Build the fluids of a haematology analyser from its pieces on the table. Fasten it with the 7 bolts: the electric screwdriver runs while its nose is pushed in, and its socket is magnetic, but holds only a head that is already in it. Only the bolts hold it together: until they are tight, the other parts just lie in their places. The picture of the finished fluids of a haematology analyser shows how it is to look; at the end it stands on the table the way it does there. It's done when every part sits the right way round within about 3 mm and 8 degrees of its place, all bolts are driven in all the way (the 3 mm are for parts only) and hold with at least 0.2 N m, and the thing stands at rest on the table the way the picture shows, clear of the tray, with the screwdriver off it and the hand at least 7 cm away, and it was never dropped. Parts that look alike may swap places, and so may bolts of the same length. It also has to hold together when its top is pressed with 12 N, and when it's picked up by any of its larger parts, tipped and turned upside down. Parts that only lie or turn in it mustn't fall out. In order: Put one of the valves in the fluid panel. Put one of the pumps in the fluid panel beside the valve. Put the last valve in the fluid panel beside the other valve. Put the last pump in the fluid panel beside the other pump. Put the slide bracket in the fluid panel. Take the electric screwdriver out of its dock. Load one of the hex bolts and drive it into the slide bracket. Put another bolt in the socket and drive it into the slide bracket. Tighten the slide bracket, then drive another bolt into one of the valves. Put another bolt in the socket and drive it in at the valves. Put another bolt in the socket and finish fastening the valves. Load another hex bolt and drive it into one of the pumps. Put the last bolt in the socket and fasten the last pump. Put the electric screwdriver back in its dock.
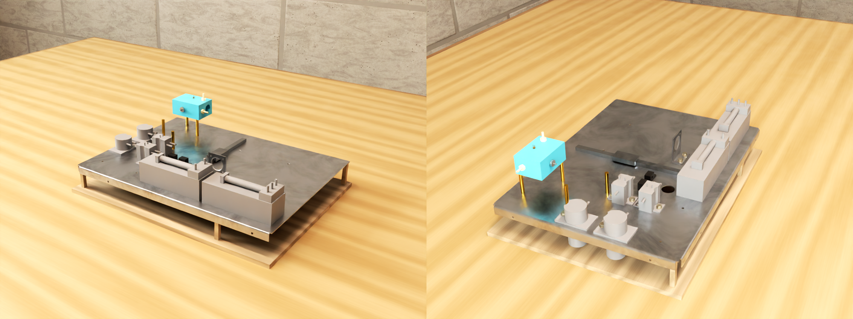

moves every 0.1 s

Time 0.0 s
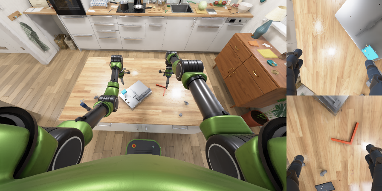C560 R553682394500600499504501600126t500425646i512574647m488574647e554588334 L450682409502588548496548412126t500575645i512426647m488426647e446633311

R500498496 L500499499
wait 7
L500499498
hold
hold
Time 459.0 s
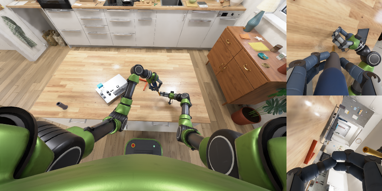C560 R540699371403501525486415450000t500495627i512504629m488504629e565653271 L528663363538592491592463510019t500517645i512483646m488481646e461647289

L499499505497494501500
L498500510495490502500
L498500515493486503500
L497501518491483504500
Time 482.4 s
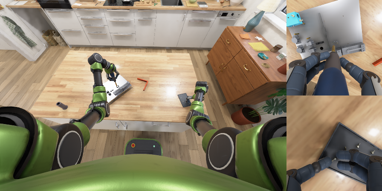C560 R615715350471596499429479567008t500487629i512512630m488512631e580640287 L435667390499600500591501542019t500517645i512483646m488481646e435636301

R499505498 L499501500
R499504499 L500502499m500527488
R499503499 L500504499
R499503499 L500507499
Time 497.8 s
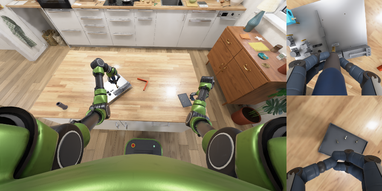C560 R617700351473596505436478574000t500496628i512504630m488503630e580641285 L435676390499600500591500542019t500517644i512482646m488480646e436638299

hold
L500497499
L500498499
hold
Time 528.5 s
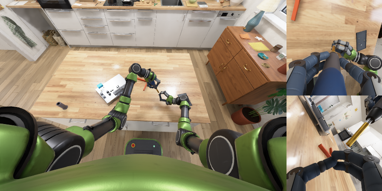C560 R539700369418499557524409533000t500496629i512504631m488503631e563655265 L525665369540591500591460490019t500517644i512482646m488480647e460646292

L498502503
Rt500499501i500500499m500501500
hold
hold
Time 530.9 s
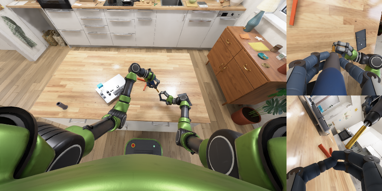C560 R539699369418499557524409533000t500496629i512504631m488504631e563655265 L525665370542591500590458485019t500517644i512482646m488480647e460646293

Rt500504498i500496498m500496498
Rt500501499i500498499m500499499
Rt500505497i500495498m500495497
Rt500499501i500500499m500501500
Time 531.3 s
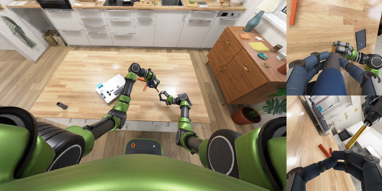C560 R539699369418499557524409533000t500496629i512504631m488503631e563655265 L525665370542591500590458485019t500517644i512482646m488480647e460646293

hold
hold
Rt500503498i500496499m500496498 L499500499
Rt500500499i500499500m500499499 L501504499500499500500
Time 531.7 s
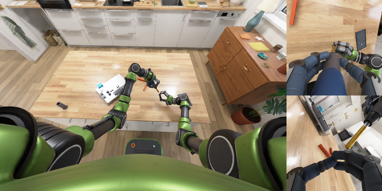C560 R539699369418499557524409533000t500496629i512504630m488504631e563655265 L525665370542591500590458485019t500517644i512482646m488480647e460646293

Rt500504497i500495498m500495497 L502509500
Rt500499501i500500499m500501500 L504511500499498500500
Rm500500499 L504510500499498500500
Rt500500501 L504508499499498500500
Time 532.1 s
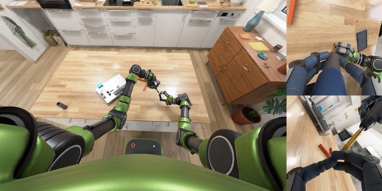C560 R539699369418499557524409533000t500496629i512504630m488504631e563655265 L526669370542591500590458487019t500517644i512482646m488480647e460646292

Rt500503498i500496498m500497498 L503506499499498500500
Ri500496499 L502504499499498500500
L501503499499498500500
Rt500499501i500499500m500500499 L500501499499498500500
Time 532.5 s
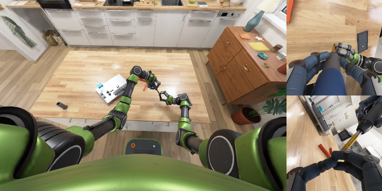C560 R539699369418499557524409533000t500497628i512503631m488503631e563655265 L527672370542591500590458490019t500517644i512482646m488480647e460646292

L500500499500498500500m500528488
hold
Rt500503498i500497498m500496498 L499499499500499500500
Rt500500499i500500499m500499499 L499499499
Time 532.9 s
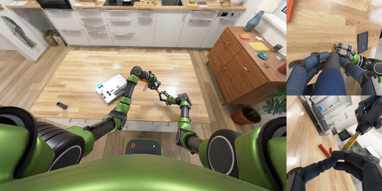C560 R539700369418499557524409533000t500496629i512504631m488504631e563655265 L528672370542591500590458492019t500517644i512482646m488480647e460646291

L500499499
Rt500503499i500497499m500497499
L500498498
L500498498
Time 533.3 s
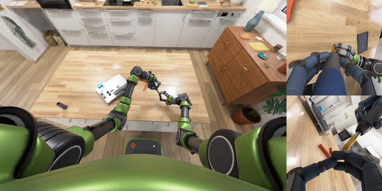C560 R539700369418499557524409533000t500496629i512503631m488503631e563655265 L528672370542591500591458492019t500517644i512482646m488480647e461646291

Rm500497498 L500499498
L500499498
Ri500497498
hold
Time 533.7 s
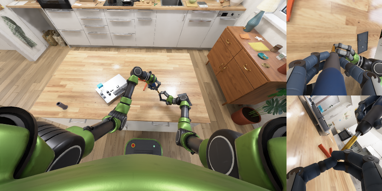C560 R539699369418499557524409533000t500497629i512503631m488503631e563655265 L528672370542591500591458492019t500517644i512482646m488480647e461646291

hold
L500499499
hold
L499499499
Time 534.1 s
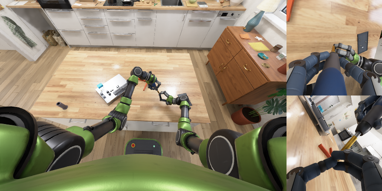C560 R539700369418499557524409533000t500497629i512503631m488503631e563655265 L528673370542591500591458492019t500517644i512482646m488480647e461646291

L499499499
hold
L499500499
hold
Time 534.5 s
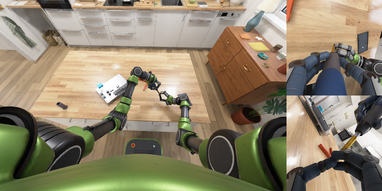C560 R539700369418499557524409533000t500497629i512503631m488503631e563655265 L528673370542591500591458492019t500517644i512482646m488480647e461646291

L499499499
L498497499
L497494499
L496491499
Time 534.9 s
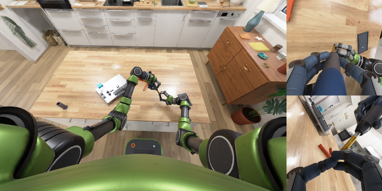C560 R539699369418499557524409533000t500497629i512503631m488503631e563655265 L528673370542591500591458492019t500517644i512482646m488480647e460647291

L494487498
L492483494501501500500
Rt500498501i500501500m500502501 L490481487502502500500
Rm500503501 L489483479502503500500
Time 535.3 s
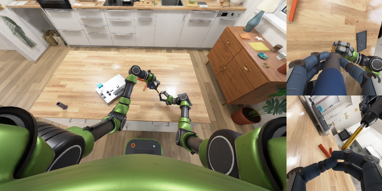C560 R539700369418499557524409533000t500496629i512504631m488502630e563655265 L525667368542591501590458490019t500517644i512482646m488480647e460647290

L490485473502503500500
Ri500499499m500501500 L492487472503503500500
Rt500501499m500499499 L494489476502503500500
Ri500498499 L496493484
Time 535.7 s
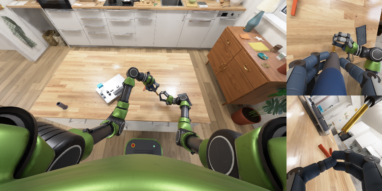C560 R539699369418499557524409533000t500496629i512504631m488503630e563655266 L523663359542591502590459486019t500517644i512482646m488480647e458650284

hold
Rt500501499i500498499 L499498498500501500500
hold
hold
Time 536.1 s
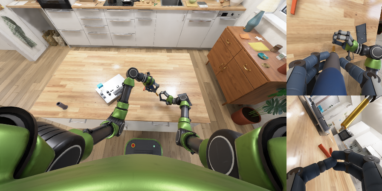C560 R539700369418499557524409533000t500496628i512504631m488503630e563655265 L522663359542591502590459485019t500517644i512482646m488480647e457651283

hold
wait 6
Lm500528487
hold
hold
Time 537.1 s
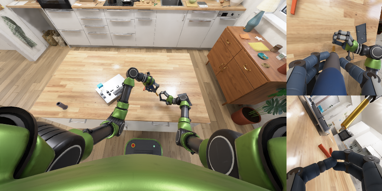C560 R539699369418499557524409533000t500496628i512504631m488503630e563655265 L522663359542591502590459485019t500517644i512482646m488480647e457650283

hold
hold
hold
hold
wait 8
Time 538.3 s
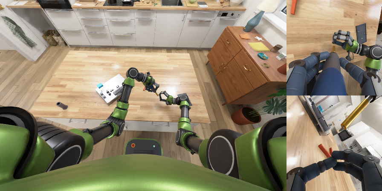C560 R539699369418499557524409533000t500496628i512504631m488503630e563655265 L522663359542591502590459485019t500517644i512482646m488480647e457650283

hold
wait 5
R500499499499501500500 L497498499500499500500
R504500498497504500500t500498500i500501499m500502500 L490499500500497501500
R510501496493507501500t500494501i500505500m500506501 L480499502499495502500
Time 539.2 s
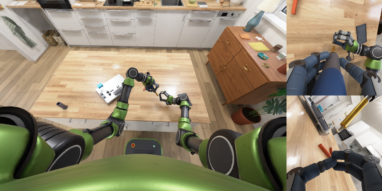C560 R540700369419500558524409534000t500496628i512504631m488503630e563655265 L521663359542591502590459486019t500517644i512482646m488480646e457651283

R516502494489511501500t500491501i500508500m500509501 L470499504499493504500
R522502493486515501500 L461498505498490505500
R529501492481520502500 L453498507497488505500
R535501491478524502500 L446498508497486506500
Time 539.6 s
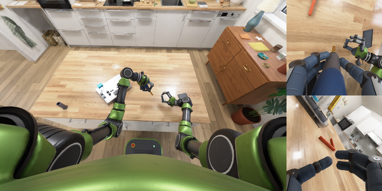C560 R547701367429509570532416543006t500487629i512511630m488511631e562657258 L509663361537593504593463497019t500517644i512482646m488480646e454652281

R539500491475526503500 L442498510497486506500
R541499491474528503500 L440498510496485507500
R542498490473528503500 L439497510496485507500
R542499490473529503500 L439496509496485507500
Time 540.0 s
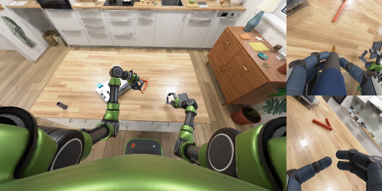C560 R562699362453531583550432554008t500487630i512512631m488512631e560655248 L489660362529595506594470515019t500517644i512482646m488480646e449649278

R543499491473529503500 L439496509497485507500
R543499492473529503500 L439495509497485507500
R543499493473529502500 L439495510496485507500
R543500493473529502500 L439495510496485507500
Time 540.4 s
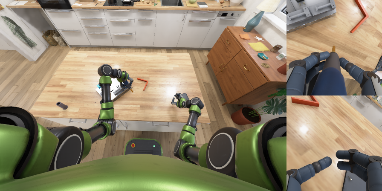C560 R577699359480556580571452552008t500487630i512512631m488512631e560655248 L468659366521598507592478533019t500517644i512482646m488480646e444649280

R543501493472529502500 L440496510496485507500
R544502493472529503500 L440496510497485507500
R542504493473529503500 L441497510497485507500
R540507493474528503500 L441497511497485507500
